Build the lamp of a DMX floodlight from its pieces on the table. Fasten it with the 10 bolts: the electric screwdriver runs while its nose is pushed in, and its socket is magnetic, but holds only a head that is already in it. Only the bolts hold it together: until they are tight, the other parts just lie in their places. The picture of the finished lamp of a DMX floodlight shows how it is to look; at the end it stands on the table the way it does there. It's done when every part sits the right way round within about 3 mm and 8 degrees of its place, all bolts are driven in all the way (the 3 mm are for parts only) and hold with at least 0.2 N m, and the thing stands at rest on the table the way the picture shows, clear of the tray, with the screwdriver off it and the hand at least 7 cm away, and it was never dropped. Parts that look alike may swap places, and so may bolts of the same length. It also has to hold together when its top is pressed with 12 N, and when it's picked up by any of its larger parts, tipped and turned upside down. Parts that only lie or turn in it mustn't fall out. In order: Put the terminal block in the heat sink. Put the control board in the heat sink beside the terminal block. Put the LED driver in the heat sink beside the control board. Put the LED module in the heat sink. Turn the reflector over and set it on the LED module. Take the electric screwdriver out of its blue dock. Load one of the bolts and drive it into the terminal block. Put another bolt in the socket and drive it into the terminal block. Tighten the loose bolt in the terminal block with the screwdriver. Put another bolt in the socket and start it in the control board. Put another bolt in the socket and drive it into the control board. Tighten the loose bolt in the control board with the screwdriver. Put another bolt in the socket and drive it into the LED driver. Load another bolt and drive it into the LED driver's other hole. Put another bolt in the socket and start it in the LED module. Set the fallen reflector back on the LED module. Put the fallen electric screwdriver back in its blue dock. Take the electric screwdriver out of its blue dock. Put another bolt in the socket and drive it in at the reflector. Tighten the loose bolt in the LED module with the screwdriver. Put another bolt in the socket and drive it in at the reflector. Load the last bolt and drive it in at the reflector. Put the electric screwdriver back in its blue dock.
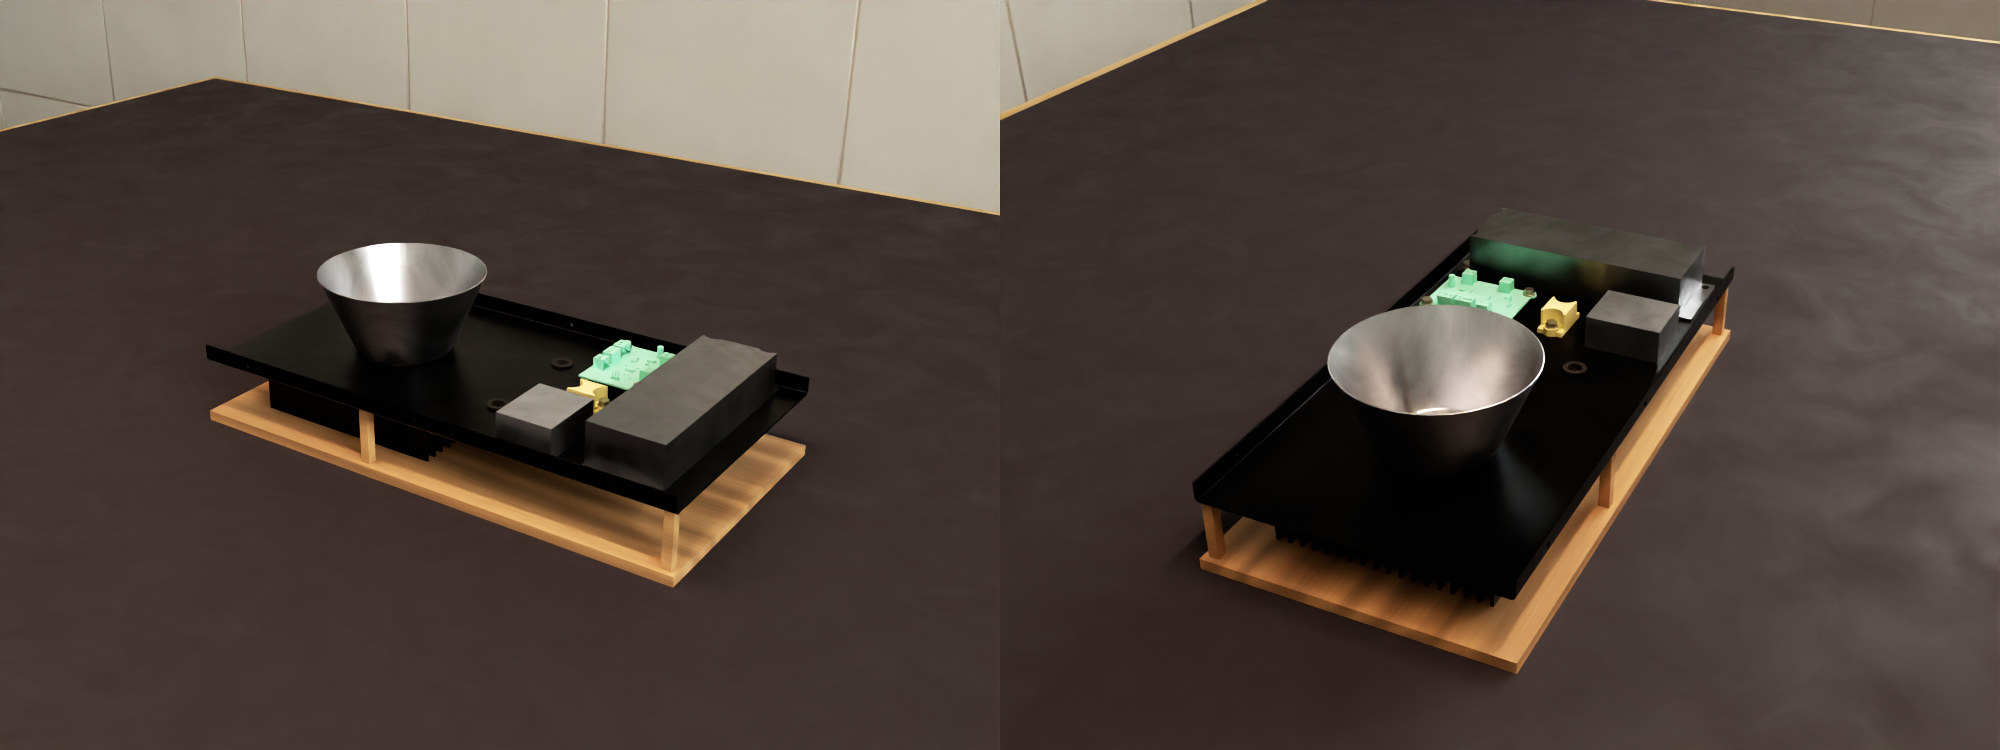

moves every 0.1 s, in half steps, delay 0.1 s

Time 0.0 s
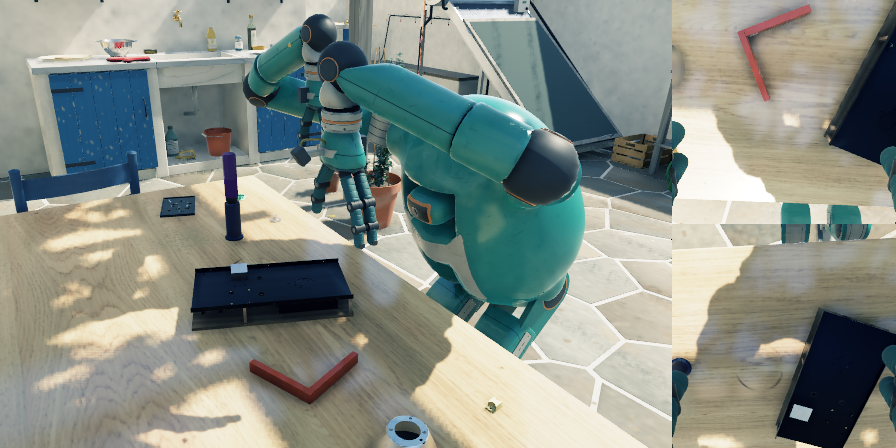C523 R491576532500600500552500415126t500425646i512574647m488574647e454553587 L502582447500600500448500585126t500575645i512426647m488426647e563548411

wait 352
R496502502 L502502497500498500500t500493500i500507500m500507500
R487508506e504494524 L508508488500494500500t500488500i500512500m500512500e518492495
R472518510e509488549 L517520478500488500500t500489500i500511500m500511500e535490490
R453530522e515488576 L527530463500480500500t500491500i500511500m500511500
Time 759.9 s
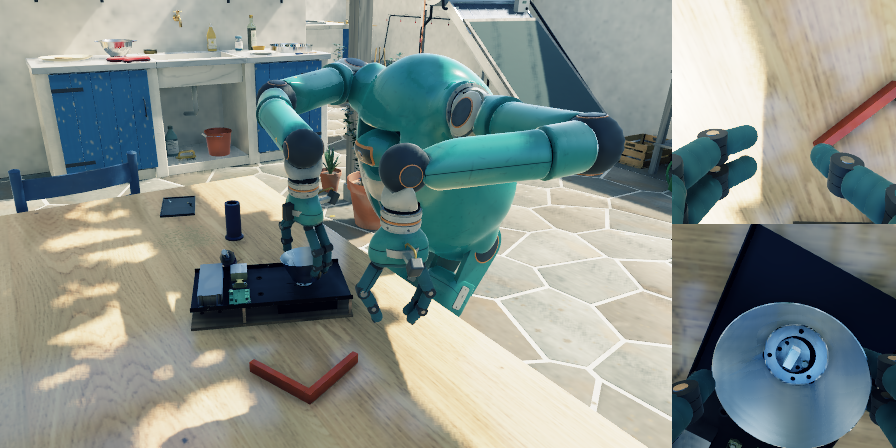C523 R484623494498599510566509425088t500445645i512551646m488550647e466557560 L524614431499600501401499484036t500527646i512474647m488474646e596551450

hold
hold
hold
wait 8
R501502498505500503500
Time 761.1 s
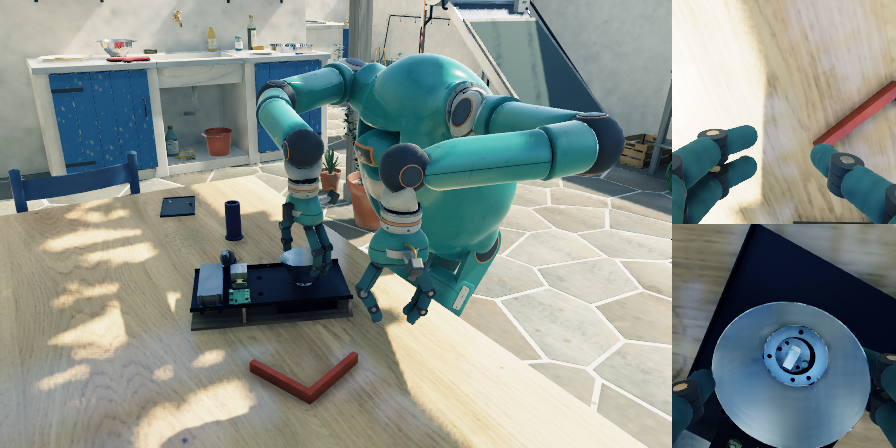C523 R484623494498599510566509425088t500445645i512551647m488550647e466557560 L524614431499600501401499484036t500527646i512474647m488474646e596551450

R501506498507500507500
R502508497509500508500
R499510497509500508500
R500510500506500506500
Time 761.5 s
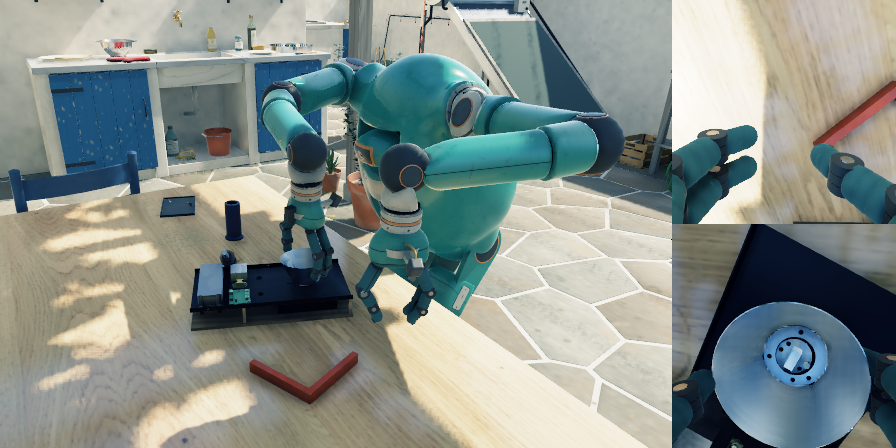C523 R484623494495599514565514426088t500445645i512551647m488550647e470557557 L524614431499600501401499484036t500527646i512474647m488474646e596551450

R500508500502500504500
hold
R500502500
hold
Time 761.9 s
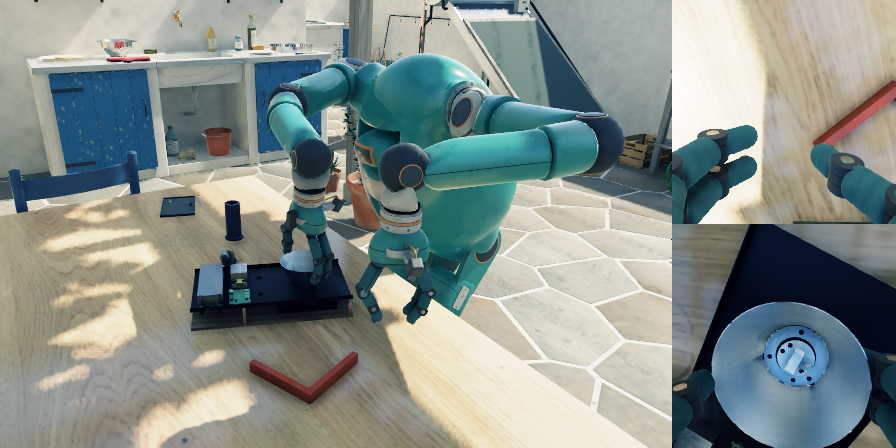C523 R484625494491598518565519426088t500445645i512551647m488550647e473558556 L524614431499600501401499484036t500527646i512474647m488474646e596551450

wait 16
Rt500506501i500495500m500497500
hold
Rt500506500m500497500
hold
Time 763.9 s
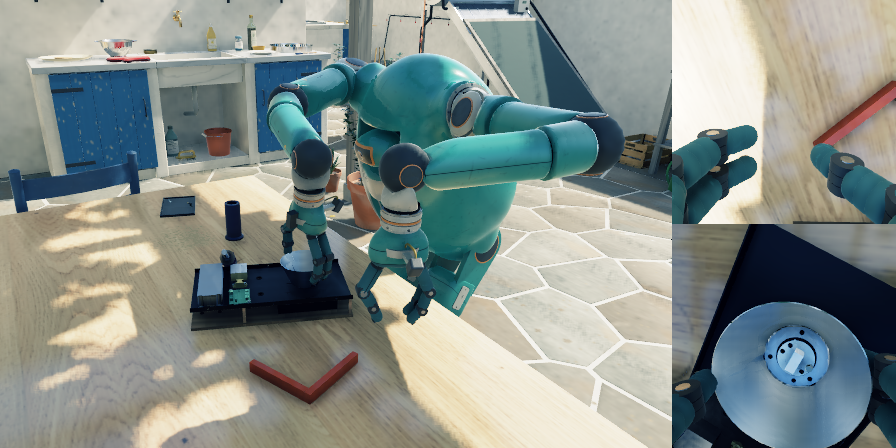C523 R484625494491598518565519426086t500446646i512549647m488549647e473558556 L524614431499600501401499484036t500527646i512474647m488474646e596551450

hold
Ri500495500
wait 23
R498498499
hold
R498502499
hold
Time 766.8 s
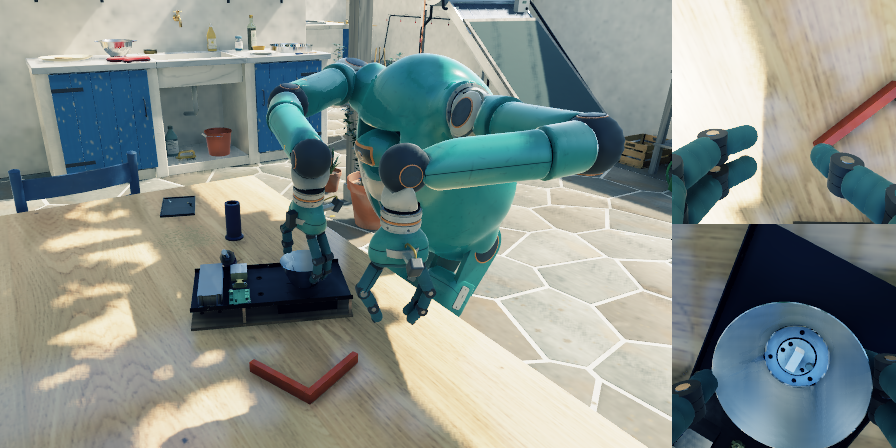C523 R484625494491598518565519426085t500447645i512549647m488549647e473558556 L524614431499600501401499484036t500527646i512474647m488474646e596551450

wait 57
Rt500504500i500496500
Rt500501500i500499500m500499500
Rt500499500i500501500m500501500
Rt500498500i500502500m500503500
Rt500497500i500504500m500504500
Rt500496500i500505500m500505500
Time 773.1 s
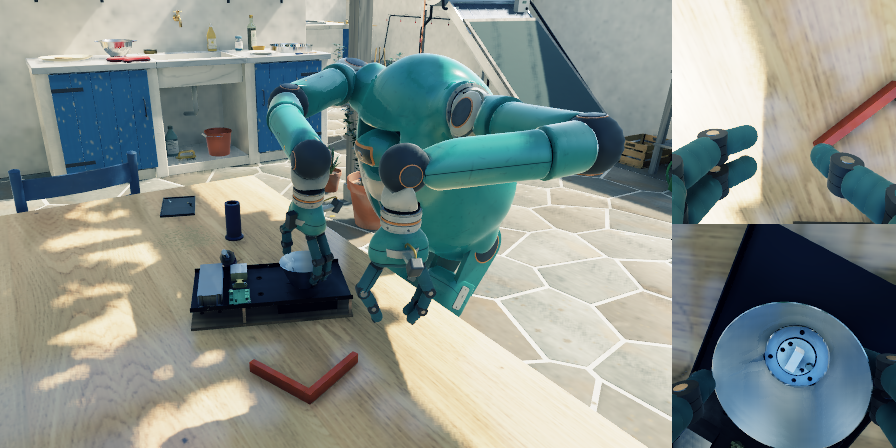C523 R484625494491598518565519426089t500445645i512551647m488551647e473558556 L524614431499600501401499484036t500527646i512474647m488474646e596551450

Rt500489500i500513500m500513500
Rt500486500i500515500m500516500
Ri500513499m500514499
hold
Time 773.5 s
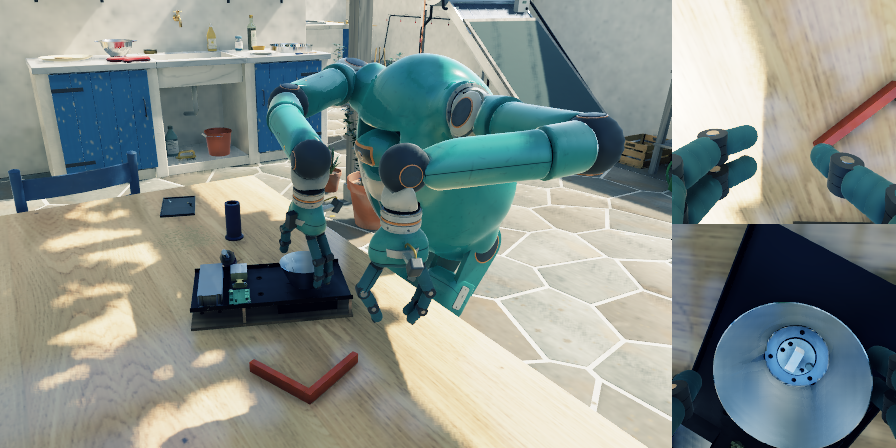C523 R484625494491598518565519426116t500432645i512565647m488565647e473558556 L524614431499600501401499484036t500527646i512474647m488474646e596551450

Rt500498500i500503500
hold
Ri500501500
hold
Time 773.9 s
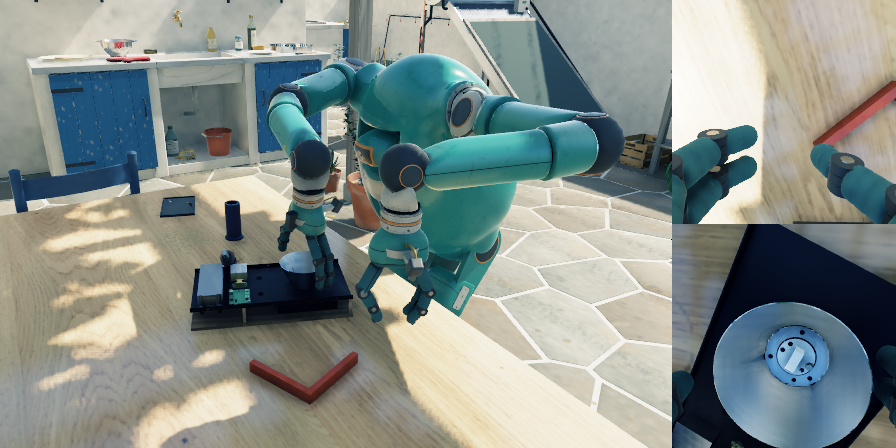C523 R484625494491598518565519426124t500429645i512570647m488569646e473558556 L524614431499600501401499484036t500527646i512474647m488474646e596551450

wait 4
R500498500 L499496502498500499500t500505500i500495500m500495500
R500486500 L497488505t500512500i500488500m500488500
R502470501 L488478514496500499500
R502452501 L474468533491500499500
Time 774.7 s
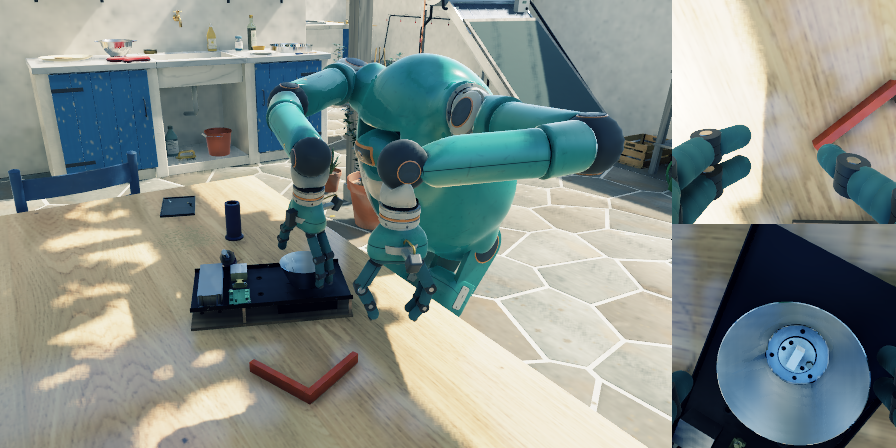C523 R484623494491598518565519426124t500429645i512570646m488570646e473557556 L523612432500600500401500484050t500534646i512467647m488467647e596551450

R493446507t500506500i500495500m500494500e488462507 L458468554487500498500
R470456528t500513500i500488500m500487500 L444480568485500497500
R447472549498500499500i500488500m500488500 L434492576485500497500
R429488566497500498500t500509500i500488500m500488500 L429498580485500497500e411546490
